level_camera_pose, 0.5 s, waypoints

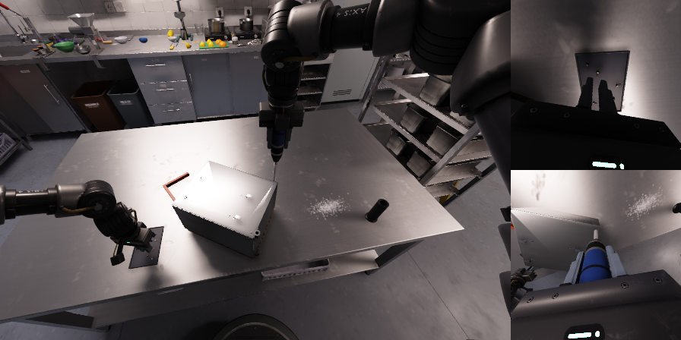R 66 364 447, 1 100 -1, 100 -1 1, 37. L -390 696 269, 0 100 0, -99 0 13, 12. Base. Camera 1496, 0 73 68, 100 0 0
R516591362501600499600499501037 L402674317500600500401500513012 B500500500

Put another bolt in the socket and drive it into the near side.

R516595362500600500600500501000
